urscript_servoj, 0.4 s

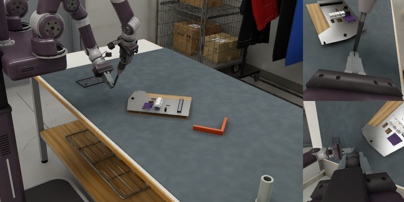R joints 3 15 53 85 65 34 -69, 458 -101 239, 19 49 -85, 19 -87 -46, 36. L joints -4 54 64 46 86 47 21, 439 0 65, 8 -74 -67, -99 -12 1, 2. Torso joints 815. Base. Camera -435 -1485 845, 54 71 -45, 80 -60 2
servoj([0.0598, 0.2677, 0.9305, 1.4815, 1.1392, 0.5853, -1.2096]) # right
rq_move(157) # right
servoj([-0.0650, 0.9372, 1.1245, 0.8080, 1.5061, 0.8227, 0.3674]) # left
rq_move(250) # left
set_torso([0.815])
set_base([0.000, 0.000, 0.0000])

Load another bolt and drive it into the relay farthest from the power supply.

servoj([0.0521, 0.2706, 0.9390, 1.4755, 1.1532, 0.5806, -1.2169]) # right
rq_move(182) # right
servoj([-0.0643, 0.9371, 1.1249, 0.8079, 1.5064, 0.8245, 0.3665]) # left
rq_move(255) # left
